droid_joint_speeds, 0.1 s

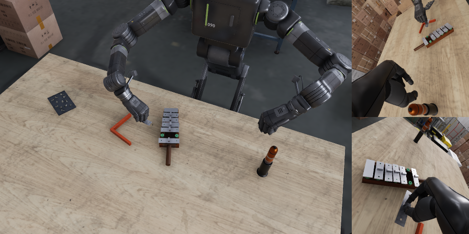R joints 55 39 -56 72 94 -72 -61, 512 -193 92, -4 1 -100, 14 99 0, 0, tips 15 36 124, 16 55 126, 6 44 66, -10 42 59, -21 41 53. L joints 54 63 -39 92 98 -78 -39, 474 332 247, -1 0 -100, -50 86 0, 6, tips 15 -31 124, 15 -63 126, 7 -43 74, -10 -41 66, -22 -39 59. Torso joints 323. Base. Camera 1193 268 1083, -58 -25 -77, -40 91 1

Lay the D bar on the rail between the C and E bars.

[0.25, -0.58, -0.21, -0.48, 0.03, -0.28, -0.48, 1.00, 0.000, 0.000, 0.000, 0.000, 0.000, 0.000, 0.000, 0.000, 0.000, 0.000, 0.000, 0.000, 0.000, 0.000, 0.000, 0.01, 0.00, 0.00, 0.00, 0.00, 0.00, 0.00, 0.93, 0.000, 0.000, 0.000, 0.000, 0.000, 0.000, 0.000, 0.000, 0.000, 0.000, 0.000, 0.000, 0.000, 0.000, 0.000, -0.002, 0.000, 0.000, 0.00]
